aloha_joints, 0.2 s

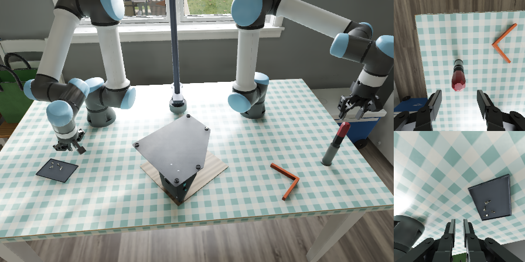R joints -17 -5 130 110 109 -59, 378 -460 874, -35 -24 -91, 69 -72 -8, 14. L joints -47 -4 104 99 90 -49, 469 662 1040, -1 -1 -100, -4 -100 1, 60. Camera 1165 -8 1638, -74 7 -67, 9 100 1
[-0.823, -0.068, 1.808, 1.736, 1.569, -0.858, 0.70, -0.304, -0.084, 2.274, 1.911, 1.896, -1.031, 0.16]

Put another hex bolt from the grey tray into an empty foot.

[-0.822, -0.067, 1.808, 1.736, 1.571, -0.857, 0.70, -0.438, -0.083, 2.363, 2.137, 1.903, -1.236, 0.16]
